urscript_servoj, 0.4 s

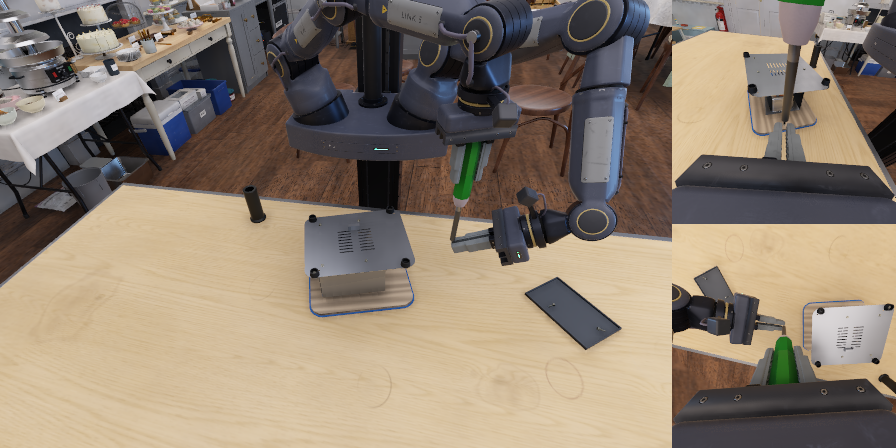R joints -51 76 -2 34 -11 86 31, 461 257 306, 0 -1 -100, 36 -93 1, 27. L joints 40 59 4 79 32 74 35, 460 269 134, 0 -90 -44, -100 -1 0, 5. Torso joints 596. Camera 1000 199 657, -71 -25 -66, -26 96 -8
servoj([-0.8887, 1.3213, -0.0408, 0.5931, -0.1885, 1.4981, 0.5474]) # right
rq_move(192) # right
servoj([0.6901, 1.0216, 0.0623, 1.3812, 0.5579, 1.2967, 0.6157]) # left
rq_move(243) # left
set_torso([0.596])

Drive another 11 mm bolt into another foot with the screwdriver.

servoj([-0.8933, 1.3103, -0.0400, 0.5477, -0.1871, 1.5538, 0.5410]) # right
rq_move(255) # right
rq_move(237) # left
